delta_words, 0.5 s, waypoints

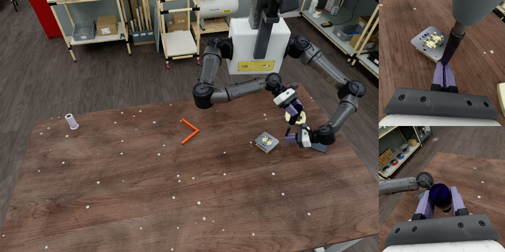R 476 804 792, 59 42 -69, -76 0 -65, 37. L 493 1005 784, -83 49 27, 31 0 95, 3. Base. Camera 1824, -2 75 66, 100 2 0

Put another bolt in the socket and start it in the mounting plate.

R right 1 down 2 tipaway 0 close 10 L right 3 up 1 away 6 ccw 19 tipleft 1 close 2 B500500500
